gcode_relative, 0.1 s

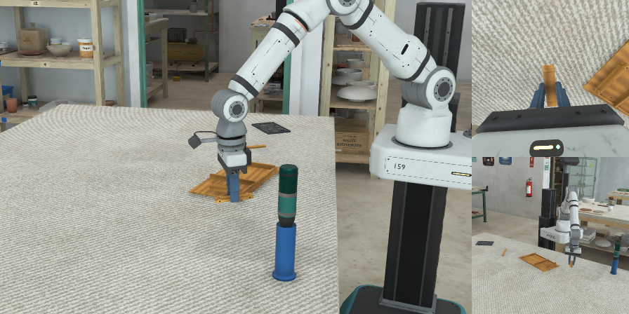R 486 -396 819, -6 3 -100, -81 -58 3, 21. Base. Camera 1741 105 1335, -89 -35 -30, -37 93 1

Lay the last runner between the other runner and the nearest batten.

G91 G1 X-15.7 Y-1.5 Z6.3 A0.2 B1.4 C-7.1 S18.2
